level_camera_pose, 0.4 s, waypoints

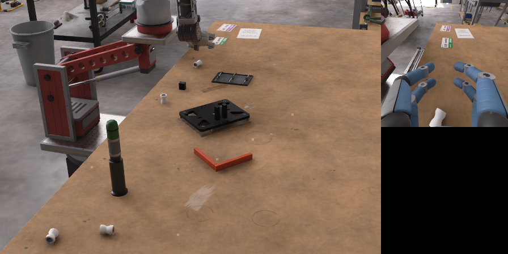R 24 841 2383, 23 48 85, 97 -5 -23, 37, tips 18 -26 147, 18 26 146, -18 26 146, -18 -26 146. Base. Camera 928, -2 46 89, 100 4 0
R506710846523548585597495477037t500500500i500500500m500500500r500500500 B500500500

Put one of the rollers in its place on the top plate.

R500714834555543571579500439037i500501501m500501501r500499501
